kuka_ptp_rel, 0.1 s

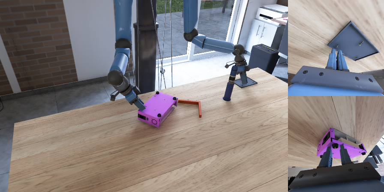R joints 25 12 80 33 -100 -102, 490 -271 849, 10 56 -83, -99 16 -1, 28. L joints 41 0 88 5 -63 -10, 428 492 795, 36 22 -90, -53 85 0, 8. Torso joints 745. Base. Camera 1356 -606 1547, -77 31 -56, 37 93 0

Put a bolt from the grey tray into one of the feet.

R: PTP_REL {A1 -0.13, A2 -0.08, A3 0.85, A4 0.09, A5 -0.56, A6 0.54}
L: GRIP(8.8)
